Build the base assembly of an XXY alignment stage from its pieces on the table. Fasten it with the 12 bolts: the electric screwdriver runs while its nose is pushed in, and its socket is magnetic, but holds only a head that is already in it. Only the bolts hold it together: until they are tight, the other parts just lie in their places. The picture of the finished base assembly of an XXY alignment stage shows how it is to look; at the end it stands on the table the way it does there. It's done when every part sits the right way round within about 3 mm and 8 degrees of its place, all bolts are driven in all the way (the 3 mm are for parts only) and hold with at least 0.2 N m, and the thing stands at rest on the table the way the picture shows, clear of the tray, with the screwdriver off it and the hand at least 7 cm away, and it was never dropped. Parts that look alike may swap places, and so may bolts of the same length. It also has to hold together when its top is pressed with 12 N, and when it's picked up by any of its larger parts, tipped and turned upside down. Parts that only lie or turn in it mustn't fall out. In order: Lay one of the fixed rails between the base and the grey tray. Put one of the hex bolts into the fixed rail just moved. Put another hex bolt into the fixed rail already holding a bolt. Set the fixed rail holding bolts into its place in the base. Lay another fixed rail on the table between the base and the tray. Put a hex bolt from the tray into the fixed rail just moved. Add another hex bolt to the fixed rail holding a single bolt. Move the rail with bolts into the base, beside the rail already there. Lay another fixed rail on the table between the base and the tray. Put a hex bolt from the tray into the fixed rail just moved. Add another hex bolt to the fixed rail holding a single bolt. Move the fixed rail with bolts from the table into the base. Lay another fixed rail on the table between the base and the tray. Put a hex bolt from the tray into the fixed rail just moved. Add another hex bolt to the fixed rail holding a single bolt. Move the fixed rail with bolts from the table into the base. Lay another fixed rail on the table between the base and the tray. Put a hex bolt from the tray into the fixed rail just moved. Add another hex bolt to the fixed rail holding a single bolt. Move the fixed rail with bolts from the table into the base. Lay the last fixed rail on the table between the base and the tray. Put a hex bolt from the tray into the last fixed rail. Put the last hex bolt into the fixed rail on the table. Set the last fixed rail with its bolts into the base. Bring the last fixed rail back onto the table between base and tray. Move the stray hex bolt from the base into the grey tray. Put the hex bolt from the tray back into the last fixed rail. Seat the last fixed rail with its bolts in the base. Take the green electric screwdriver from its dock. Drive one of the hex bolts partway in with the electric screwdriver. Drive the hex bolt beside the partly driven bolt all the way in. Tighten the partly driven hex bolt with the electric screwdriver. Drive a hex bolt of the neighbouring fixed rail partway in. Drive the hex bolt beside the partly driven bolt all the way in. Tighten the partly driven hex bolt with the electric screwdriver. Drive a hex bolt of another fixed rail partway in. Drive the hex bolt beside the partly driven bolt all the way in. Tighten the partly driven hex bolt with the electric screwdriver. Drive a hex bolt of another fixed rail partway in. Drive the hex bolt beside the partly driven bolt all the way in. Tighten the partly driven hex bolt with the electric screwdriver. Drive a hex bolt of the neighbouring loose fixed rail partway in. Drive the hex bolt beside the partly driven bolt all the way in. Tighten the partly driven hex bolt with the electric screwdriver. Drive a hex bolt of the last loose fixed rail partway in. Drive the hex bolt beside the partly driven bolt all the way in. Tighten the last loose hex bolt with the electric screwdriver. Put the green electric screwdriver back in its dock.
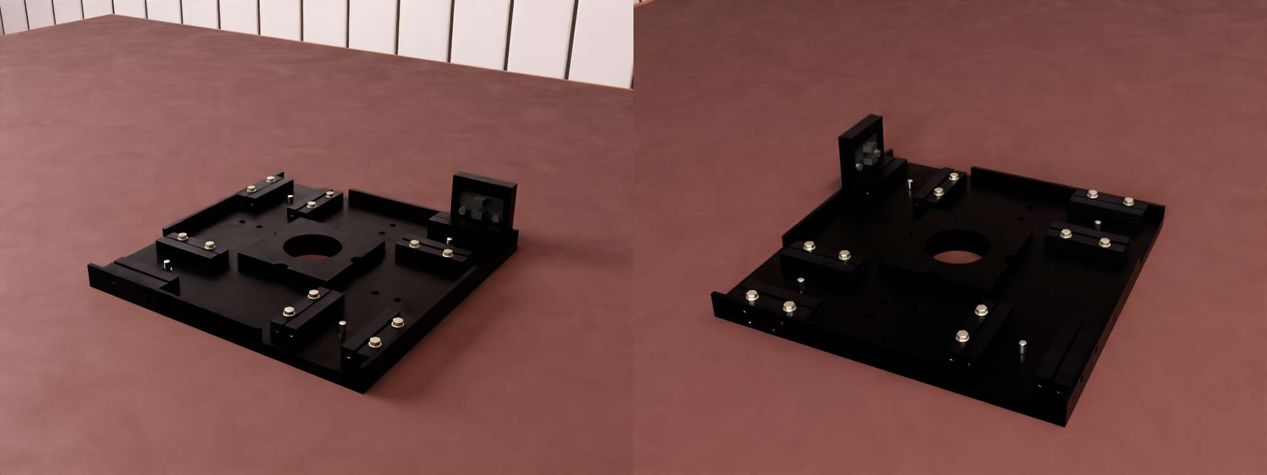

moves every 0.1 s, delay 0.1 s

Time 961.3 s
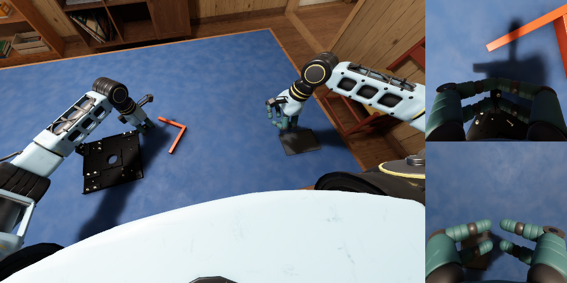C564 R555631336478597493468500595010t519487609i519513609m481513609r481487609e618566282 L433649341509599508565500424000t519506607i519496607m481488610r481511609e398590266

L508486496500515500500
L511483495500519500500
L513484495500522500500
L514486496500524500500
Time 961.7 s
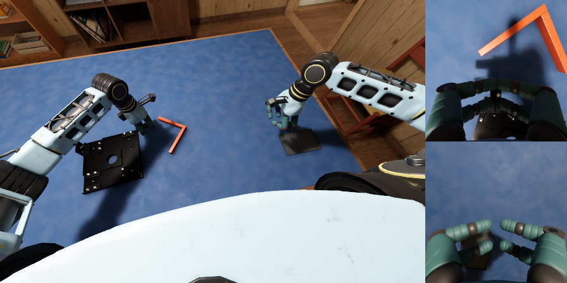C564 R555631336478597493468500595010t519487609i519513609m481513609r481487609e618566282 L436644340510599506550500413000t519506607i519496607m481488610r481511609e398588267

L515490496500525500500
L515493496500525500500
L515496495500526500500
L515498495500526500500
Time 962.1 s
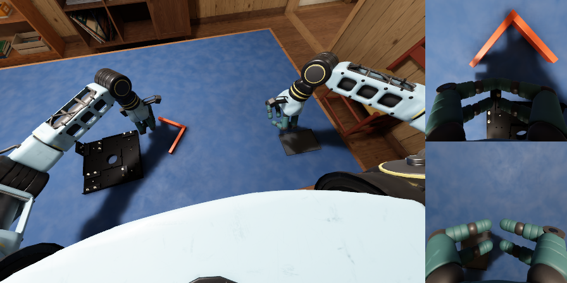C564 R555631336478597493468500595010t519487609i519513609m481513609r481487609e618566282 L441642339511599503525501403000t519506607i519496607m481488610r481511609e399587269

L515499495499526500500
L515499495499525500500
L516499495500525500500e506496509
L516499495500525500500
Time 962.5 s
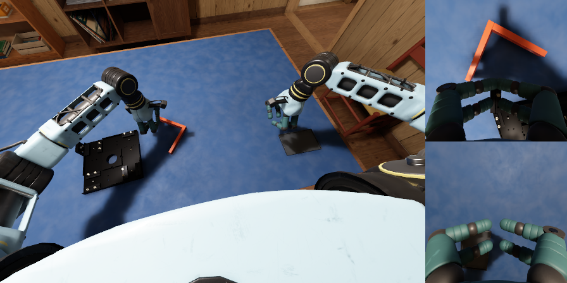C564 R555631336478597493468500595010t519487609i519513609m481513609r481487609e618566282 L445642338511599500497500400000t519506607i519496607m481488610r481511609e401587271

L516499495500525499500
L516499494500526499500
L515499494500526500500
L515500494500526500500
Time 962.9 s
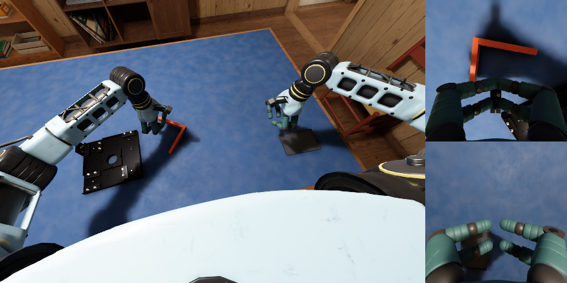C564 R555631336478597493468500595010t519487609i519513609m481513609r481487609e618566282 L450642336511599497470500405000t519506607i519496607m481488610r481511609e403586273

L515500494500525500500
L515499494500525500500
L515499494500525500500
L515499494500525500500
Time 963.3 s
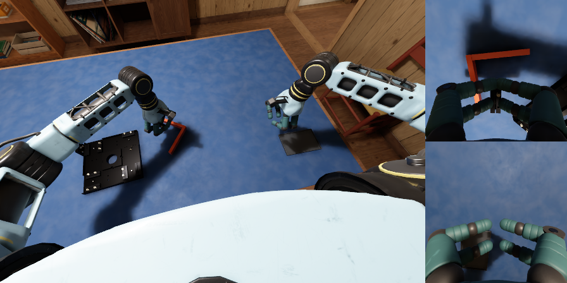C564 R555631336478597493468500595010t519487609i519513609m481513609r481487609e618566282 L455642335509599494446500416000t519506607i519496607m481488610r481511609e405586276

L515499495500525500500
L515500495500526500500
L516500494500526500500
L516499494500526500500
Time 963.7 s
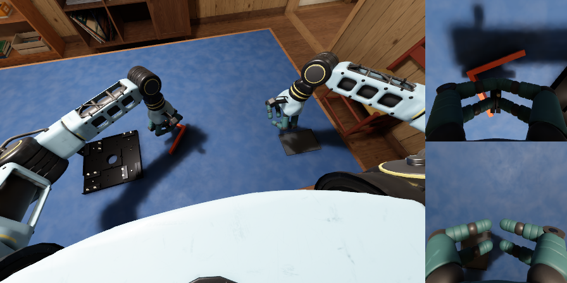C564 R555631336478597493468500595010t519487609i519513609m481513609r481487609e618566282 L460642333507599491425500434000t519506607i519496607m481488610r481511609e408585278

L516499494500525500500
L516499494500525500500
L516499495500525500500
L516500494500526500500
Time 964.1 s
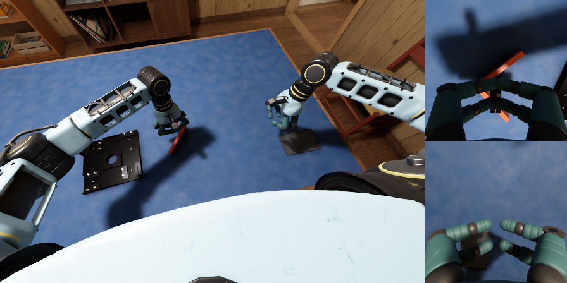C564 R555631336478597493468500595010t519487609i519513609m481513609r481487609e618566282 L465642332504599490410500457000t519506607i519496607m481488610r481511609e411585280

L516500495500525500500
L516500495500525499500
L515500495500525499500e511495509
L516499495500526500500
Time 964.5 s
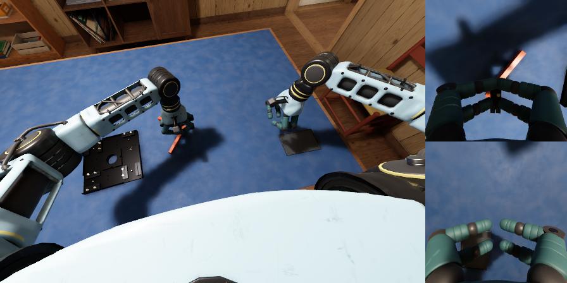C564 R555631336478597493468500595010t519487609i519513609m481513609r481487609e618566282 L470642330502599488401500483000t519506607i519496607m481488610r481511609e415584283

L516499495500526500500
L516499494500526500500
L515499494500525500500
L515499494500525500500
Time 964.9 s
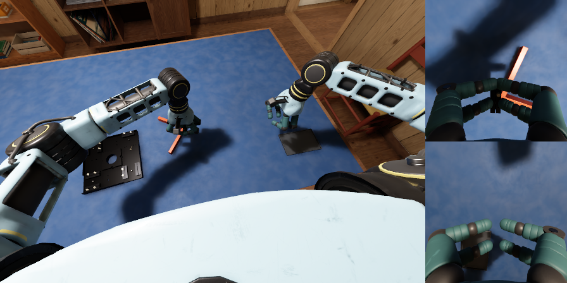C564 R555631336478597493468500595010t519487609i519513609m481513609r481487609e618565282 L475642329498599488401500511000t519506607i519496607m481488610r481511609e418582285

L515499494500525500500
L515499494500525500500
L515499494500525499500
L515498494500525499500
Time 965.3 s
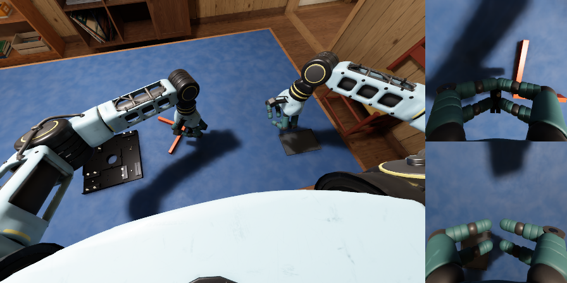C564 R555631336478597493468500595010t519487609i519513609m481513609r481487609e618565282 L479642327495599489407500537000t519506607i519496607m481488610r481511609e422582287

L515498494500526500500
L515499495500526500500
L515499495500526500500
L515499495500525500500
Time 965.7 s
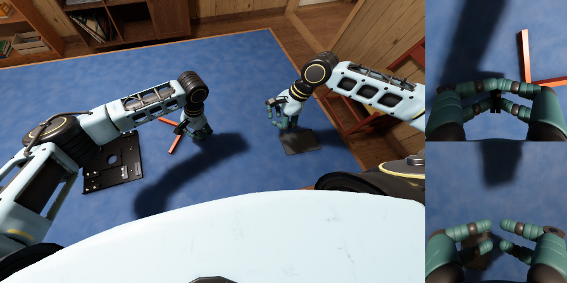C564 R555631336478597493468500595010t519487609i519513609m481513609r481487609e618566282 L484641326492599491421500561000t519506607i519496607m481488610r481511609e426581288

L515499495500525500500
L516500494500525500500
L516503494500526500500
L516507493500526499500
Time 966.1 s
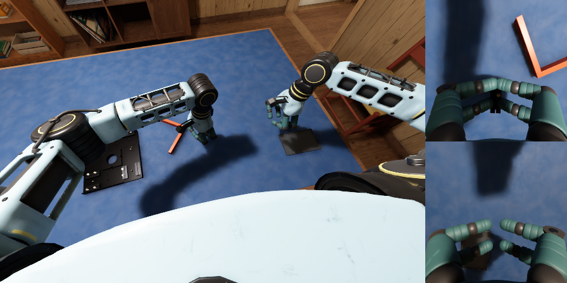C564 R555631336478597493468500595010t519487609i519513609m481513609r481487609e618566282 L489642325490599493440500580000t519506607i519496607m481488610r481511609e430580290

L515511494501525499500
L514515494501524499500
L512518495501522500500
L511520495500519500500
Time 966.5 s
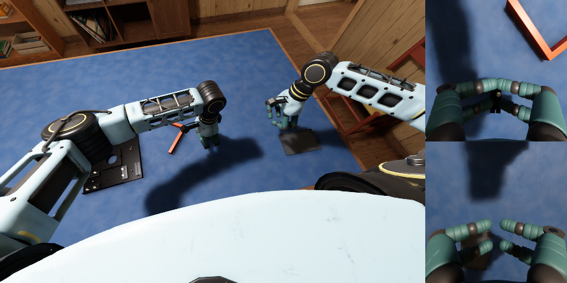C564 R555631336478597493468500595010t519487609i519513609m481513609r481487609e618566282 L493645324489599495460500592000t519506607i519496607m481488610r481511609e432580290

L508520496500514500500
L506519496500510500500
L504517497
L502514498
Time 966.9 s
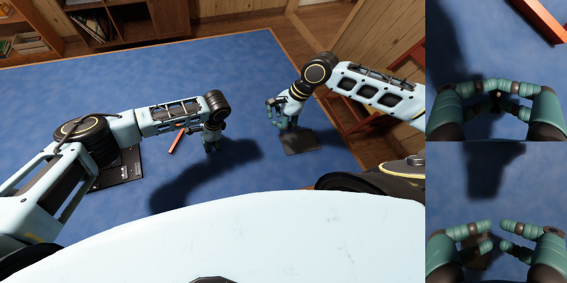C564 R555631336478597493468500595010t519487609i519513609m481513609r481487609e618566282 L496652323488599497475500597000t519506607i519496607m481488610r481511609e437583289

L501511499e504501500
L500509499
L499506499
L499505499
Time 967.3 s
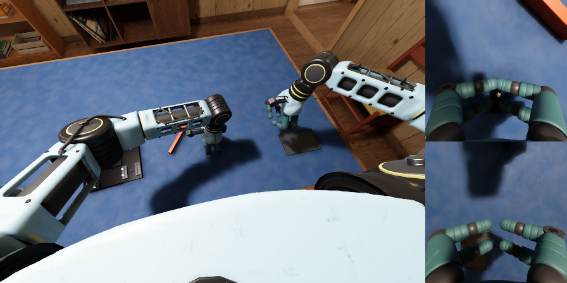C564 R555631336478597493468500595010t519487609i519513609m481513609r481487609e618566282 L496655323488599497476500597000t519506607i519496607m481488610r481511609e438583289

hold
L499502499
hold
hold
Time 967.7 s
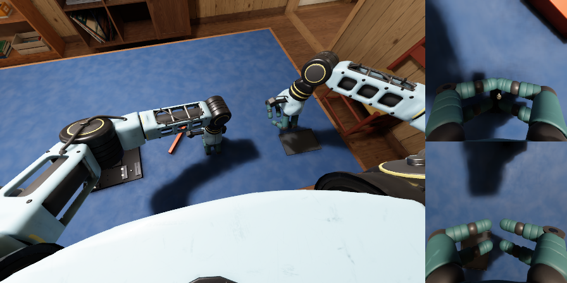C564 R555631336478597493468500595010t519487609i519513609m481513609r481487609e618565282 L496656323488599497476500597000t519506607i519496607m481488610r481511609e438583289

hold
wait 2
L499499499500501500500
hold
hold
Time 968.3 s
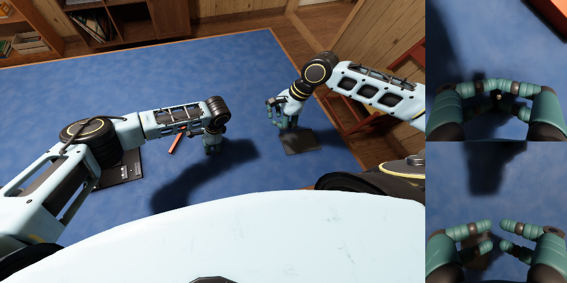C564 R555631336478597493468500595010t519487609i519513609m481513609r481487609e618566282 L496656323488599497477500597000t519506607i519496607m481488610r481511609e438583289

hold
hold
Lt500498498i500505495m500510492r500490493
Lt500506500i500495499m500501496r500499497
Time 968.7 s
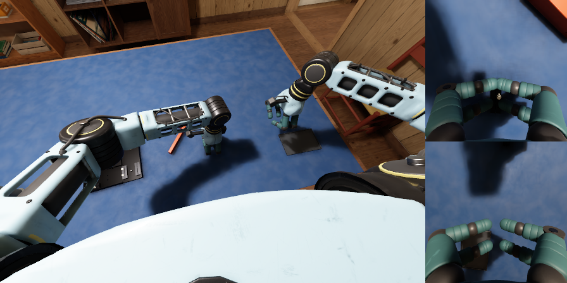C564 R555631336478597493468500595010t519487609i519513609m481513609r481487609e618565282 L496656323488599497477500597000t519506607i519495607m481488610r481511609e438583289

Lt500513502i500486502m500493499r500508500
Lt500513502i500484502m500491500r500510500
Lm500491501r500510501
Lr500505501
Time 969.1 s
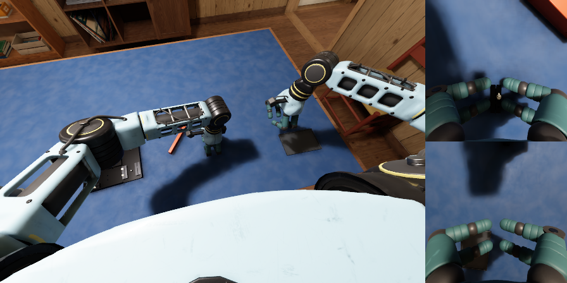C564 R555631336478597493468500595010t519487609i519513609m481513609r481487609e618565282 L496656323488599497477500597022t519519609i519482609m481481609r481519609e438583289

L499499498m500498500
L499497498t500501500
L499492499
L500486499
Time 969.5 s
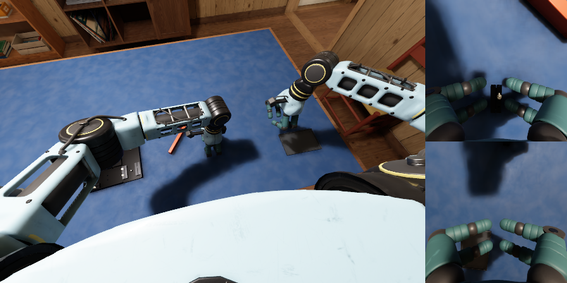C564 R555631336478597493468500595010t519487609i519513609m481513609r481487609e618565282 L496656323488599497477500597026t519521609i519479609m481479609r481521609e437583289

L500479499
L501475498
L500476498
L500480499
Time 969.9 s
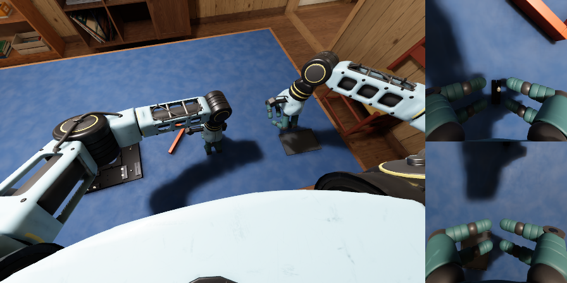C564 R555631336478597493468500595010t519487609i519513609m481513609r481487609e618565282 L496650323488599497477500597026t519521609i519479609m481479609r481521609e436581290

L499487499
hold
L499497499
hold
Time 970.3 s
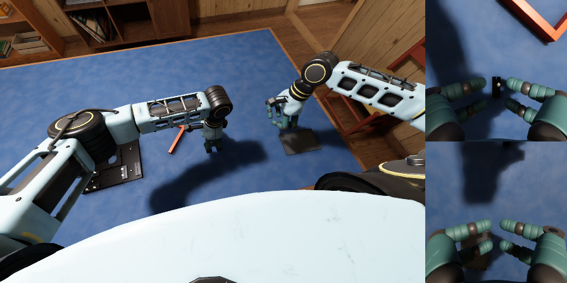C564 R555631336478597493468500595010t519487609i519513609m481513609r481487609e618565282 L496646323488599497477500597026t519521609i519479609m481479609r481521609e435580291

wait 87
L498499498500499499500
L494498497501497500500
L487496494500494500500
L477491489500489501500
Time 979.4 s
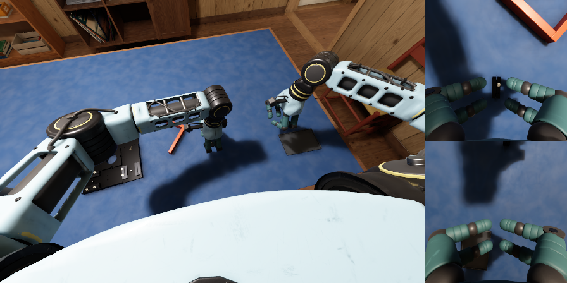C564 R555631336478597493468500595010t519487609i519513609m481513609r481487609e618565282 L495646322488599497475500597026t519521609i519479609m481479609r481521609e434580290

L466487484500483501500
L456484479499478501500
L448483475499475501500
L444482474498473502500
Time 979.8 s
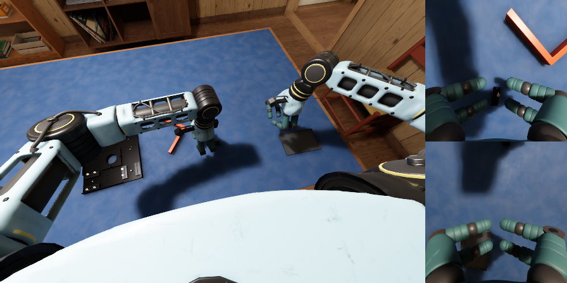C564 R555631336478597493468500595010t519487609i519513609m481513609r481487609e618565282 L485642318489599495459499591026t519521609i519479609m481479609r481521609e421580287

L443482473498472502500
L444481474498471503500e450492475
L444481474498471502500
L444481474498471502500
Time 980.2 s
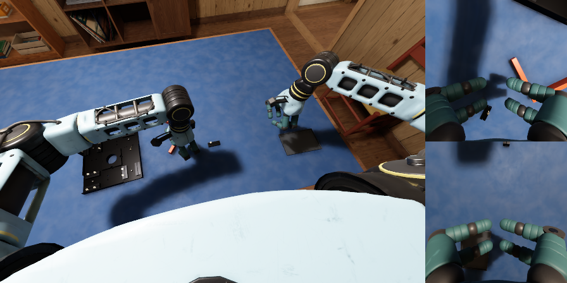C564 R555631336478597493468500595010t519487609i519513609m481513609r481487609e618565282 L469636310489599491434500575026t519521609i519479609m481479609r481521609e405578280

L443481474497471502500
L443480474497471502500
L444479474497471502500
L444479474497472502500
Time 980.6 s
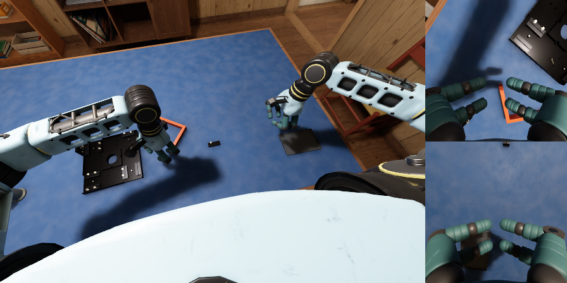C564 R555631336478597493468500595010t519487609i519513609m481513609r481487609e618565282 L452631302492599487414500551026t519521609i519479609m481479609r481521609e390575267

L446479474497472501500
L449481476497474501500
L455483479497477501500
L466487483498483501500
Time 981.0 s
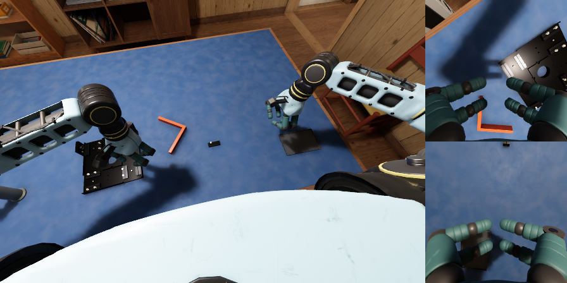C564 R555631336478597493468500595010t519487609i519513609m481513609r481487609e618566282 L438625295495598483404500528026t519521609i519479609m481479609r481521609e382571256

L476490488498488501500
hold
hold
hold
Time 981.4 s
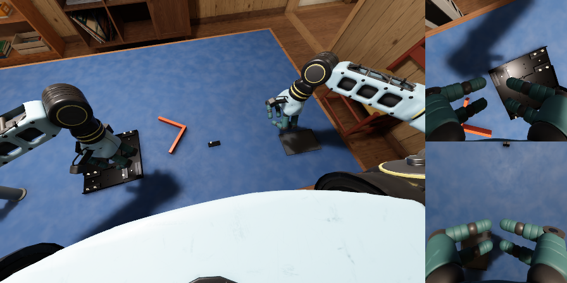C564 R555631336478597493468500595010t519487609i519513609m481513609r481487609e618566283 L429622291497598480401500512026t519521609i519479609m481479609r481521609e377567247

hold
hold
hold
B500501500
B500508500
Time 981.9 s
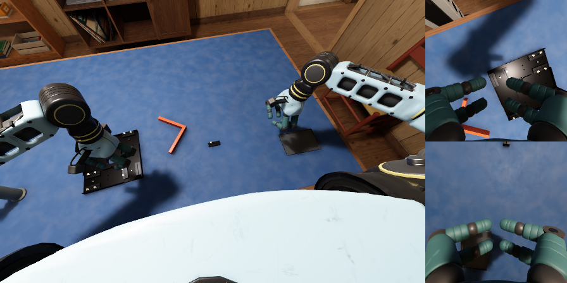C564 R555631336478597493468500595010t519487609i519513609m481513609r481487609e618566283 L428622291497598480401500511026t519521609i519479609m481479609r481521609e377566247

B500521500
B499535500
B499547500
B499556499
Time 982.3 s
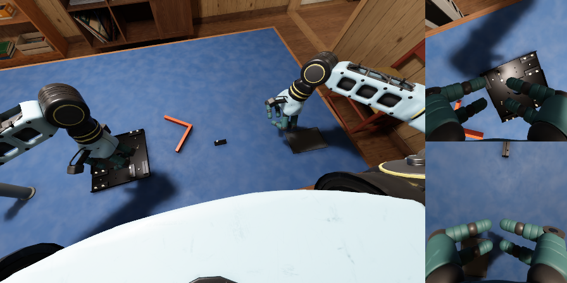C564 R547627331478597493468500595010t519487609i519513609m481513609r481487609e609562278 L420617286497598480401499511026t519521609i519479609m481479609r481521609e368562241

B499561499
B499563499
B499561500
B499555500
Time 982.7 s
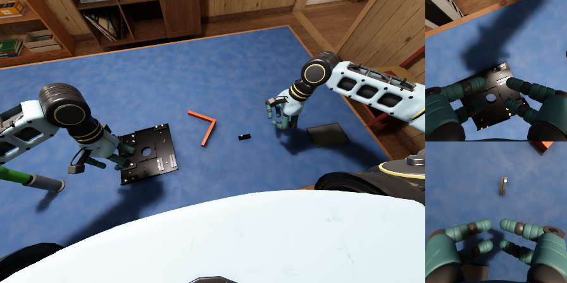C563 R548625334478597493467500594010t519487609i519513609m481513609r481487609e611559281 L421615288497598480401500511026t519521609i519479609m481479609r481521609e370560244

B500546500
B500535500
L503499500 B500522500
hold
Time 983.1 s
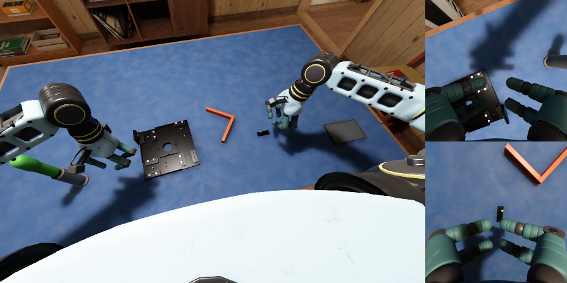C564 R554626335478597493468500595010t519487609i519513609m481513609r481487609e619561281 L427617290498598480401500512026t519521609i519479609m481479609r481521609e377562247

hold
hold
hold
hold
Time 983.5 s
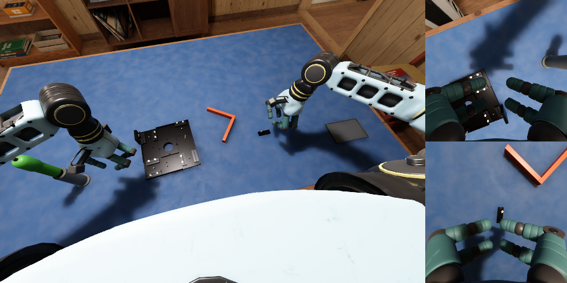C564 R555626335478597493468500595010t519487609i519513609m481513609r481487609e617561281 L427616290497598480401499512026t519521609i519479609m481479609r481521609e375561247

hold
hold
hold
hold
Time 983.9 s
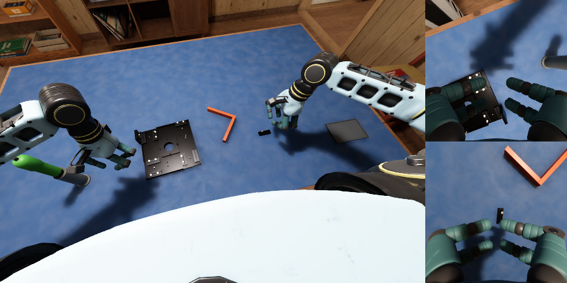C564 R555626335478597493468500595010t519487609i519513609m481513609r481487609e617561281 L427617290497598480401500512026t519521609i519479609m481479609r481521609e376561247

hold
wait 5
Rt500502500i500498500m500498500r500502500
R496500499500498500500t500501499i500498499m500498499r500502499
R490500500500496500500t500503498i500494497m500495497r500505497
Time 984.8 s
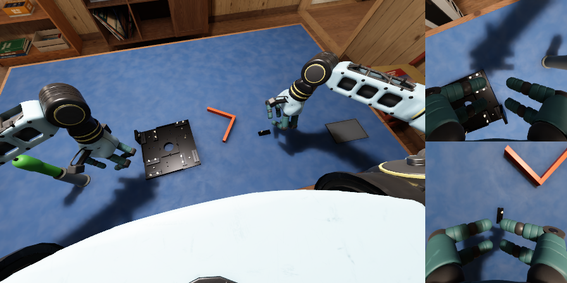C564 R555626335478597493468500595008t519488609i519512609m481512609r481488609e617561281 L427617290497598480401500512026t519521609i519479609m481479609r481521609e376561247

R479502500500491500500t500505496i500492494m500492494r500508494
R467504501500485500500t500500501i500500501m500501501r500500501
R453506501500479500500
R441508502500474500500
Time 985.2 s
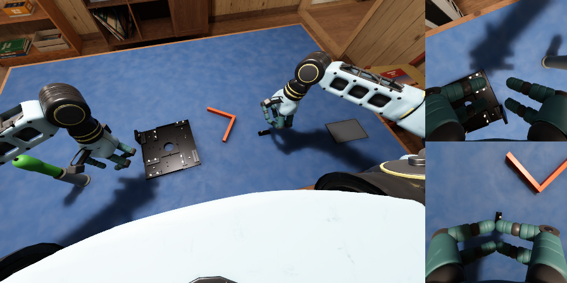C564 R548627335479597490459500591001t519490607i519507607m481508606r481492606e612568286 L427617290497598480401499512026t519521609i519479609m481479609r481521609e376561247

R433509503501471500500m500502502
R429509503501469500500
R428509503501469500500i500501500
R429508502501468500500
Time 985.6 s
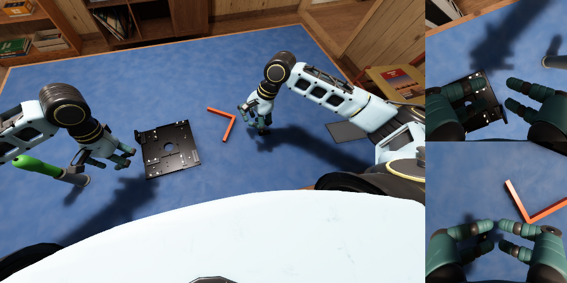C564 R528630336482597484433500574005t519489609i519510609m481511609r481489609e596581298 L427617290497598480401499512026t519521609i519479609m481479609r481521609e376561247

R430509502501469500500
R430510502501468500500
R430510503501469500500
R431509503501468501500
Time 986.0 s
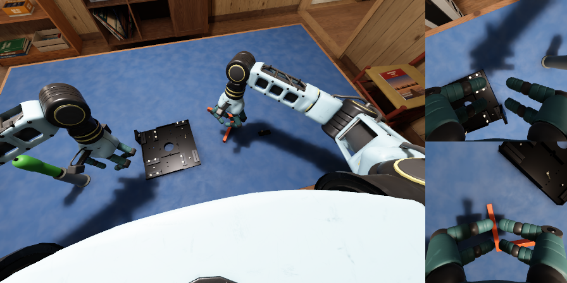C564 R508633337488597480414500552006t519489609i519511609m481511609r481489609e580584306 L427617290497598480401499512026t519521609i519479609m481479609r481521609e376561247

R431509503501469501500
R431510502501469501500
R436512501501472501500
R443514501501475501500
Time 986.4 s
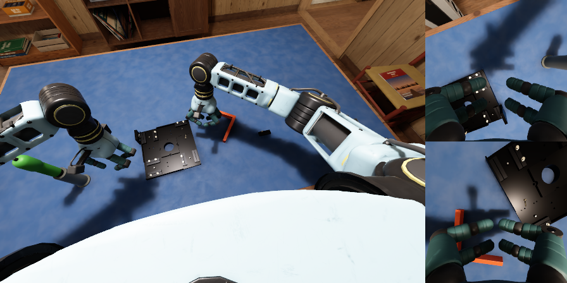C564 R484637337496597476401500516006t519489609i519511609m481511609r481489609e552583312 L427617290497598480401499512026t519521609i519479609m481479609r481521609e376561246

R457514501501480501500
R470512501502486501500
R483509500502491501500
hold
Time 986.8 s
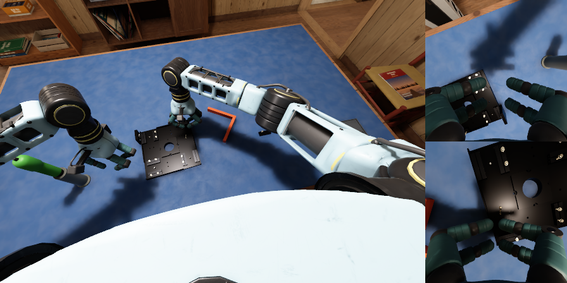C564 R471640337501597476400500496006t519489609i519511609m481511609r481489609e539580311 L427617290497598480401500512026t519521609i519479609m481479609r481521609e377561247

hold
hold
hold
hold
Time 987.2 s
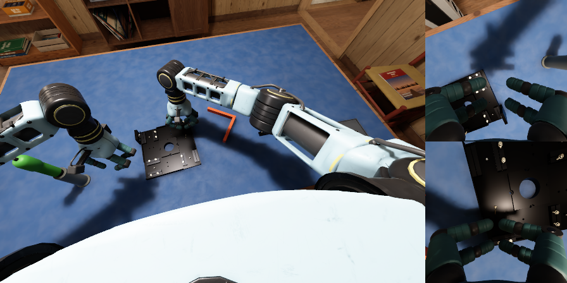C564 R469642338502597477400500492006t519489609i519511609m481511609r481489609e536580310 L427617290497598480401500512026t519521609i519479609m481479609r481521609e376561247

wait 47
R501500498500501500500
R501500496
R502501494
R502502492500501500500
R502502492
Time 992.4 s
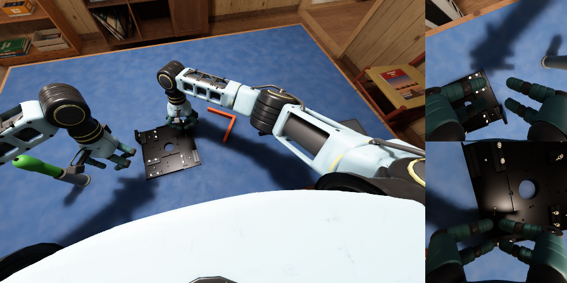C564 R469642337501597477400500493006t519489609i519511609m481511609r481489609e537581310 L427617290497598480401500512026t519521609i519479609m481479609r481521609e376561246

R502502492500502500500
R502502492
R502502491
R502502491
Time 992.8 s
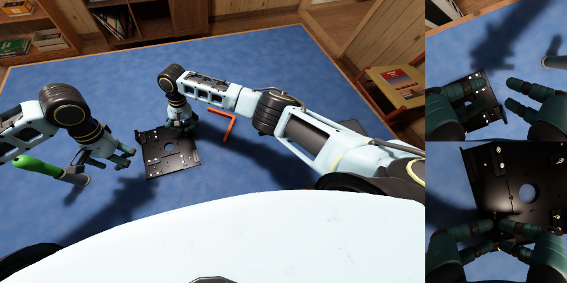C564 R469643335501597477400500495006t519489609i519511609m481511609r481489609e538582310 L427617290497598480401500512026t519521609i519479609m481479609r481521609e376561247

R502502491499501500500
R502502492
R502502492500502500500
R501502492e504501501
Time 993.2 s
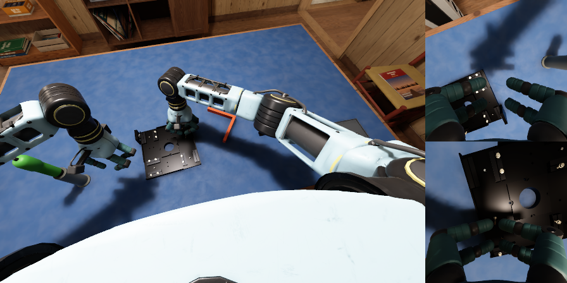C564 R470644332501597476400500496006t519489609i519511609m481511609r481489609e539583309 L427617290497598480401500512026t519521609i519479609m481479609r481521609e376561247

R501502492
R502503492500501500500
R502503492
R502503492
